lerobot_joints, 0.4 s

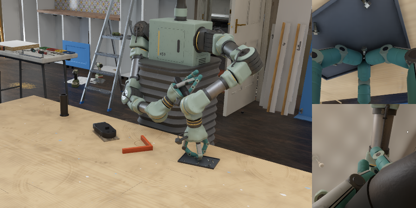R joints 30 -9 -66 77 -31 69 -91, 280 261 300, -30 59 75, -88 15 -46, 25, tips 0 28 134, 13 13 156, -14 7 155. L joints 89 54 -124 94 -110 77 -58, 421 383 3, -19 5 -98, 24 -97 -10, 7, tips 0 11 131, 9 -6 131, -10 -6 133. Torso joints 356. Base. Camera 1760 1157 689, -77 -57 -29, -60 80 3
{"right_j1.pos": 29.9, "right_j2.pos": -9.0, "right_j3.pos": -66.0, "right_j4.pos": 76.9, "right_j5.pos": -31.2, "right_j6.pos": 69.1, "right_j7.pos": -91.3, "right_grip.pos": 18, "right_thumb_x.pos": 0.0, "right_thumb_y.pos": 27.9, "right_thumb_z.pos": 134.2, "right_index_x.pos": 12.7, "right_index_y.pos": 12.5, "right_index_z.pos": 155.7, "right_middle_x.pos": -14.4, "right_middle_y.pos": 7.2, "right_middle_z.pos": 154.8, "left_j1.pos": 88.5, "left_j2.pos": 54.0, "left_j3.pos": -123.9, "left_j4.pos": 94.3, "left_j5.pos": -110.3, "left_j6.pos": 77.4, "left_j7.pos": -58.3, "left_grip.pos": 5, "left_thumb_x.pos": 0.0, "left_thumb_y.pos": 11.1, "left_thumb_z.pos": 131.4, "left_index_x.pos": 9.3, "left_index_y.pos": -6.3, "left_index_z.pos": 131.5, "left_middle_x.pos": -10.0, "left_middle_y.pos": -5.6, "left_middle_z.pos": 132.8, "t1.pos": 356.0, "forward.pos": 0.0, "left.pos": 0.0, "turn_left.pos": 0.0}

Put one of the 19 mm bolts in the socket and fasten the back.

{"right_j1.pos": 30.0, "right_j2.pos": -8.9, "right_j3.pos": -66.1, "right_j4.pos": 77.2, "right_j5.pos": -31.2, "right_j6.pos": 68.8, "right_j7.pos": -91.1, "right_grip.pos": 19, "right_thumb_x.pos": 0.0, "right_thumb_y.pos": 37.5, "right_thumb_z.pos": 125.5, "right_index_x.pos": 9.4, "right_index_y.pos": 7.4, "right_index_z.pos": 154.6, "right_middle_x.pos": -14.8, "right_middle_y.pos": 3.4, "right_middle_z.pos": 154.2, "left_j1.pos": 88.2, "left_j2.pos": 53.8, "left_j3.pos": -124.0, "left_j4.pos": 94.1, "left_j5.pos": -110.4, "left_j6.pos": 77.4, "left_j7.pos": -58.2, "left_grip.pos": 0, "left_thumb_x.pos": 0.0, "left_thumb_y.pos": 6.9, "left_thumb_z.pos": 129.3, "left_index_x.pos": 3.6, "left_index_y.pos": -2.1, "left_index_z.pos": 127.8, "left_middle_x.pos": -0.9, "left_middle_y.pos": -1.2, "left_middle_z.pos": 126.8, "t1.pos": 355.9, "forward.pos": 0.0, "left.pos": 0.1, "turn_left.pos": 0.0}
